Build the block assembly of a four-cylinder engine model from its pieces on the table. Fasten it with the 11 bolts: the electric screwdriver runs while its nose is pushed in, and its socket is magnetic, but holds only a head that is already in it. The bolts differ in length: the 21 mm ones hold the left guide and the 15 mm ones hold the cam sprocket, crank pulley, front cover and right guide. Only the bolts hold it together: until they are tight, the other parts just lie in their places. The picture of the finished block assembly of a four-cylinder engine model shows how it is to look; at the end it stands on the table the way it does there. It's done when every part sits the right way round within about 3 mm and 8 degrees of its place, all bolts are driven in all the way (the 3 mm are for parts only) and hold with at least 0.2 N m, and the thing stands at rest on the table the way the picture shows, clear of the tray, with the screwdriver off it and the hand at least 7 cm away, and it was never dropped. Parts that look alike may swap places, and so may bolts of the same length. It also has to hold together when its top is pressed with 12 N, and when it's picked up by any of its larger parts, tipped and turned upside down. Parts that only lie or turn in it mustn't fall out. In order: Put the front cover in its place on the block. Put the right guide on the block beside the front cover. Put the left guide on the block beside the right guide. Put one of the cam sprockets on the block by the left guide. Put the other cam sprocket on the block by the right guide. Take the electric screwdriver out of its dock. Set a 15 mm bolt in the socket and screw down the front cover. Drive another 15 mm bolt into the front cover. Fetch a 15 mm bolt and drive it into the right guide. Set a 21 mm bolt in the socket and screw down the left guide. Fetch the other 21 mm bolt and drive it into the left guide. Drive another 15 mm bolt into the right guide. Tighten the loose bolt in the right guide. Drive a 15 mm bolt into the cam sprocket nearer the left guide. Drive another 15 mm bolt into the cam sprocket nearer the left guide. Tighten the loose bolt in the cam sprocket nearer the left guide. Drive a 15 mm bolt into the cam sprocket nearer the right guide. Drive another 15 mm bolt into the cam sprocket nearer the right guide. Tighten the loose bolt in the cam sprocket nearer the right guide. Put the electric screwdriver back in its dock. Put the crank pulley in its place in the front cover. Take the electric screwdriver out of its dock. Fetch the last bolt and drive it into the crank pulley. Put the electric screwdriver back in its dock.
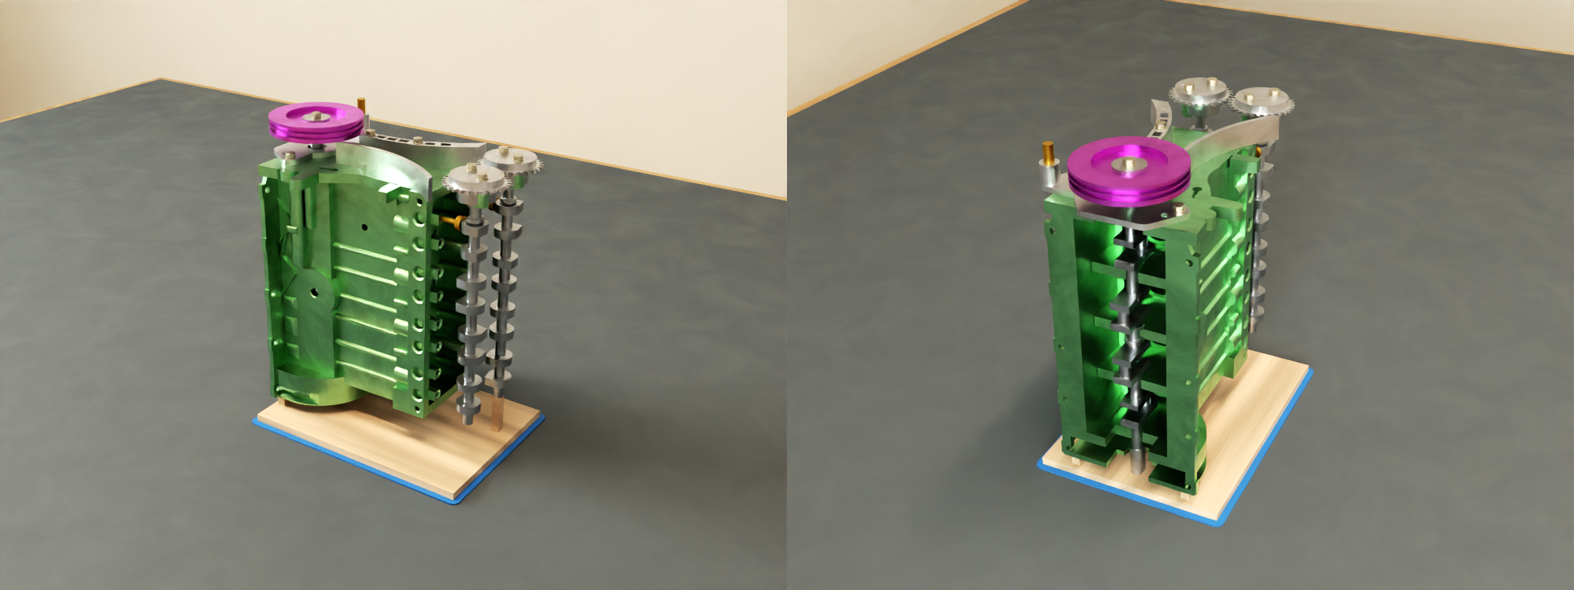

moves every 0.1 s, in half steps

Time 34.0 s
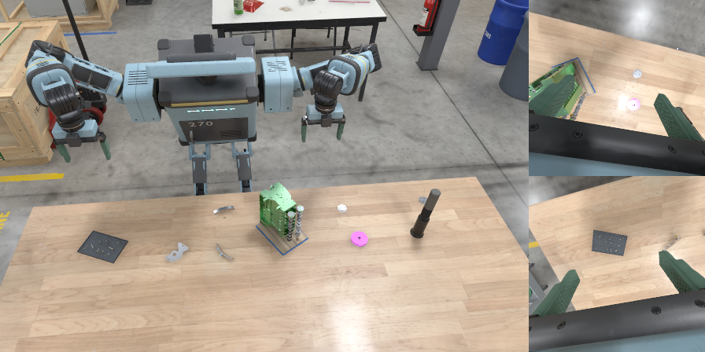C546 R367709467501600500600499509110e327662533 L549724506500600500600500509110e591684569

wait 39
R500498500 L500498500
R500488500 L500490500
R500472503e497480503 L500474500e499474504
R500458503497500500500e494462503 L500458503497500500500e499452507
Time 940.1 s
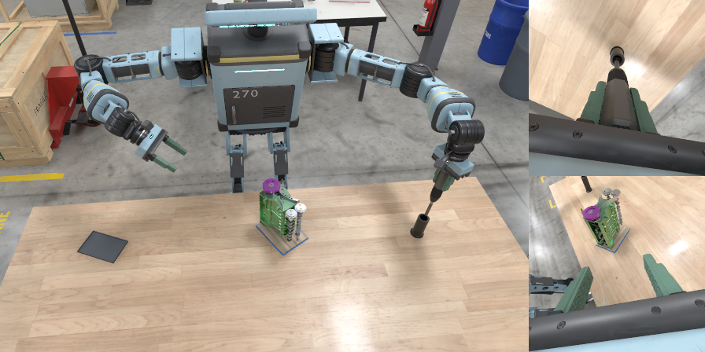C546 R433722477579557478474500403071e350687555 L641735462499600500458500591031e629686538

L494524503e503502506
L494538500
L497550500
L499558501
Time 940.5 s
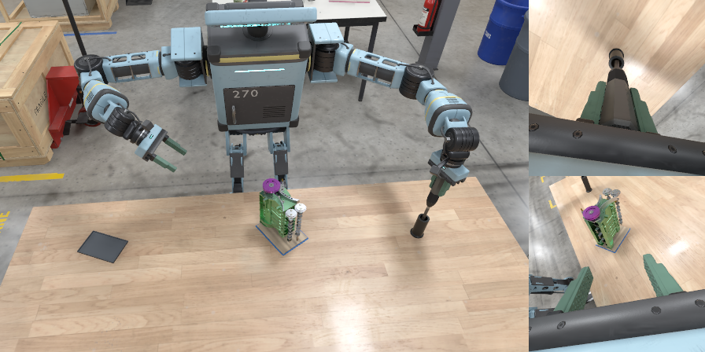C546 R433722477579557478474500403071e350687555 L640743462499600500458500591031e629688539

L500558500
L499550499
L500540500
L499532501
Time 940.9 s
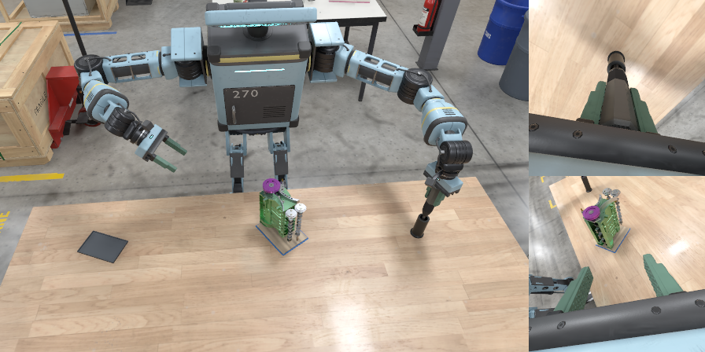C546 R433722477579557478474500403071e350687555 L640755462499600500458499591031e629693538

L499526501
L500520500
L501514499
L500510500
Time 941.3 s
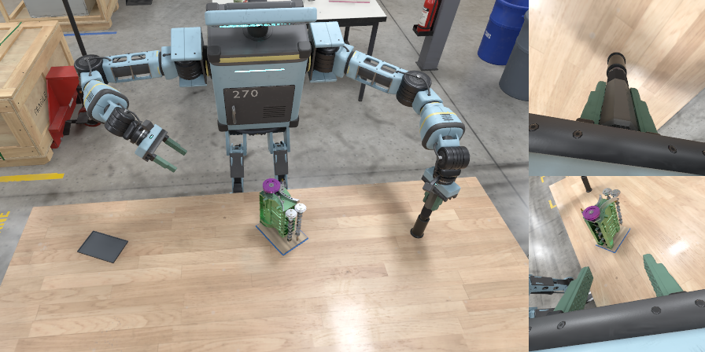C546 R433722477579557478474500403071e350687555 L640760462499600500458500591031e628695538

L500504500
L497500500
hold
hold
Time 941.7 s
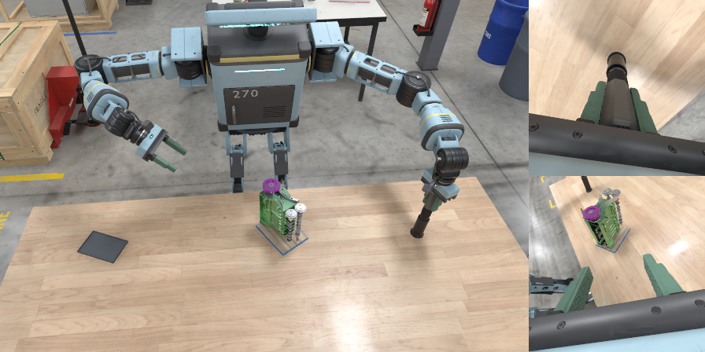C546 R433722477579557478474500403071e350687555 L640761462499600500458500591031e628695538

hold
hold
L499500499499500501519
hold
hold
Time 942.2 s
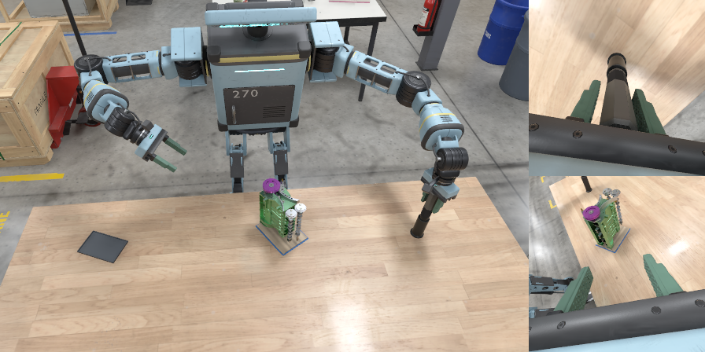C546 R433722477579557478474500403071e350687555 L640761462499600499458500591050e628695538

hold
hold
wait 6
L500496500
L500488500
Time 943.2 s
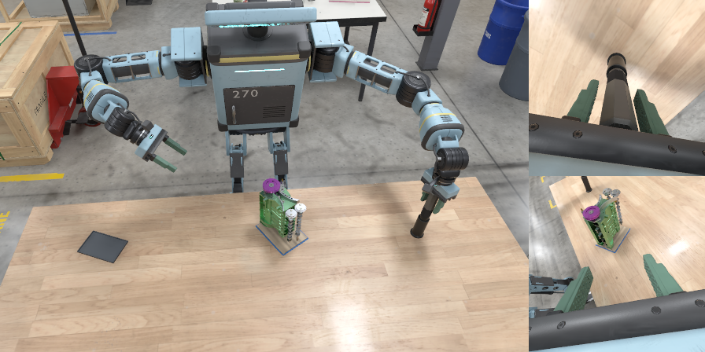C546 R433722477579557478474500403071e350687555 L640761462499600500458500591050e628695538

L500474500
L500456500
L500440500
L500426500
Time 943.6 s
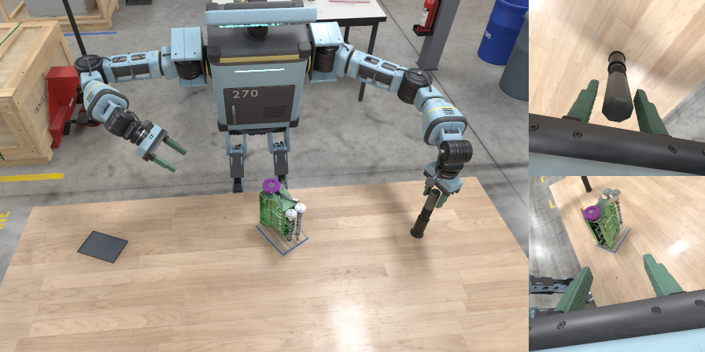C546 R433722477579557478474500403071e350687555 L640752462499600499458500591050e629692539

L500422500
L501428501
L501442501
L501462501
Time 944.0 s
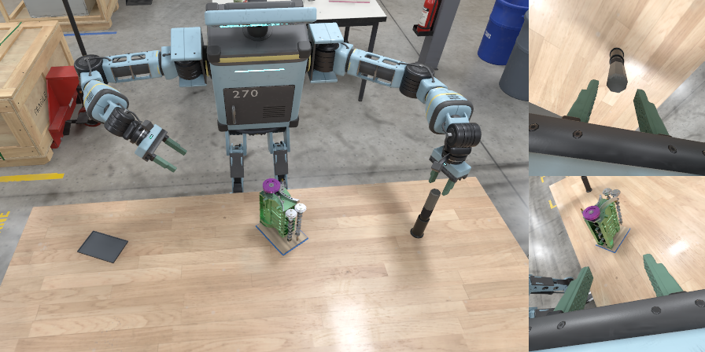C546 R433722477579557478474500403071e350687555 L640737462499600499458500591050e630687539

L500476500
L500490500
hold
hold
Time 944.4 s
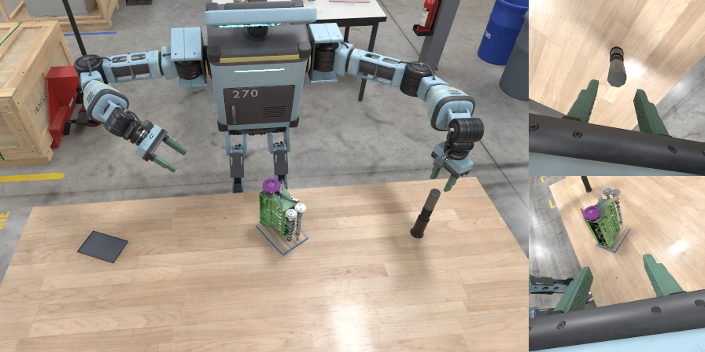C546 R433722477579557478474500403071e350687555 L640733462499600499458500591050e629685539

hold
hold
hold
hold
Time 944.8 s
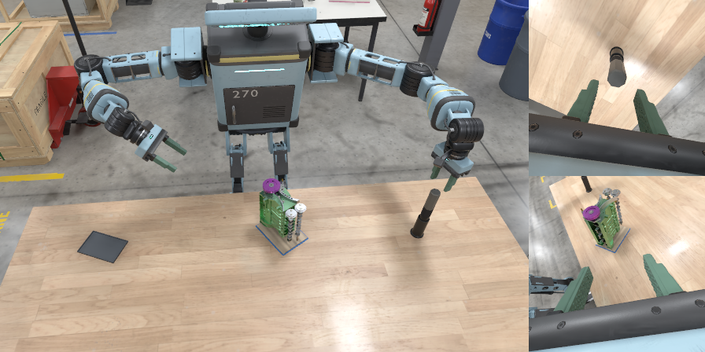C546 R433722477579557478474500403071e350687555 L640733462499600499458500591050e629685539

hold
hold
hold
hold
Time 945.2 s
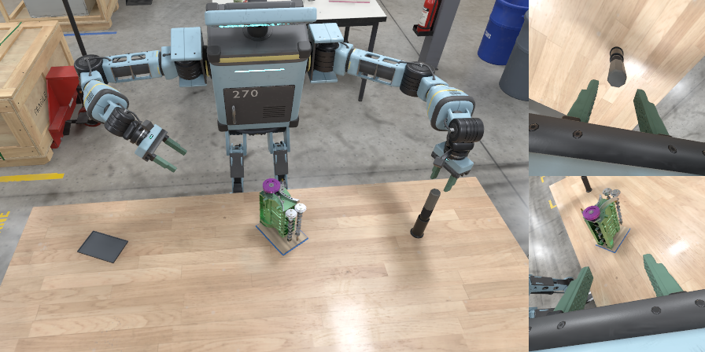C546 R433722477579557478474500403071e350687555 L640733462499600499458500591050e629685539

done
